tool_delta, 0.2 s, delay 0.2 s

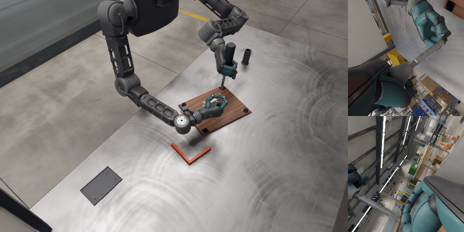R 212 786 792, 42 -24 88, 90 -2 -44, 0, tips 18 39 106, 20 52 107, 7 45 63, -11 43 55. L 272 644 773, 88 23 -41, 47 -32 82, 0, tips 37 -66 101, 19 -35 72, 6 -34 71, -9 -30 68. Base. Camera 962, 0 76 65, 100 0 0

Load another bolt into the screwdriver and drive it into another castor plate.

R501501521500501500500t500504499i500496497m500499501r500500500 L496503503499500500500t497494496i501491485m500490483r498488480
